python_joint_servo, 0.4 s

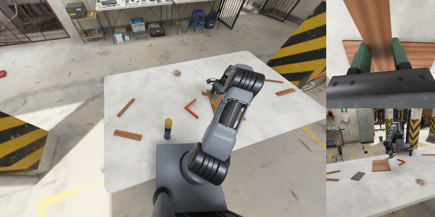R joints 29 50 73 11 71 49, 526 -223 117, -14 27 -95, 99 13 -11, 42. Torso joints 478. Base. Camera 10 164 733, 55 -2 -83, -3 -100 0
arm.servo_j([0.513, 0.881, 1.282, 0.189, 1.237, 0.860])
arm.gripper.move(0.042)
torso.move(0.478)
base.move(0.000, 0.000, 0.000)

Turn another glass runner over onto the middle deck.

arm.servo_j([0.573, 0.988, 1.144, -0.001, 1.050, 0.976])
arm.gripper.move(0.034)
